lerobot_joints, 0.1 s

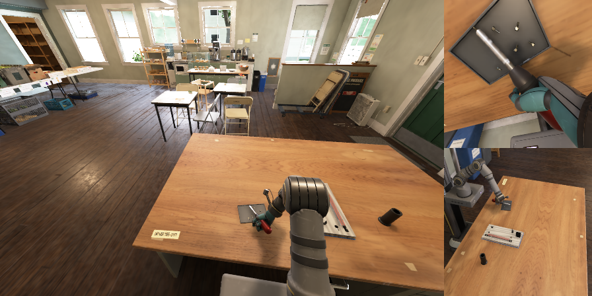R joints -4 44 -14 105 37 74 41, 366 79 50, -41 89 -21, -20 -31 -93, 0, tips 30 55 85, 16 30 60, 5 29 60. Torso joints 507. Base. Camera 26 170 734, 80 11 -59, 13 -99 0
{"j1.pos": -3.6, "j2.pos": 44.1, "j3.pos": -14.2, "j4.pos": 104.7, "j5.pos": 37.5, "j6.pos": 74.4, "j7.pos": 41.2, "grip.pos": 0, "thumb_x.pos": 30.4, "thumb_y.pos": 55.1, "thumb_z.pos": 85.0, "index_x.pos": 16.5, "index_y.pos": 29.6, "index_z.pos": 60.1, "middle_x.pos": 5.0, "middle_y.pos": 28.6, "middle_z.pos": 59.7, "t1.pos": 506.9, "forward.pos": 0.0, "left.pos": 0.0, "turn_left.pos": 0.0}

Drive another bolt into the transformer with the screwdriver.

{"j1.pos": -3.8, "j2.pos": 44.4, "j3.pos": -14.1, "j4.pos": 104.1, "j5.pos": 37.5, "j6.pos": 74.5, "j7.pos": 41.8, "grip.pos": 0, "thumb_x.pos": 28.9, "thumb_y.pos": 62.7, "thumb_z.pos": 80.8, "index_x.pos": 18.1, "index_y.pos": 36.6, "index_z.pos": 43.2, "middle_x.pos": 5.3, "middle_y.pos": 38.6, "middle_z.pos": 45.6, "t1.pos": 506.9, "forward.pos": 0.0, "left.pos": 0.2, "turn_left.pos": 0.0}
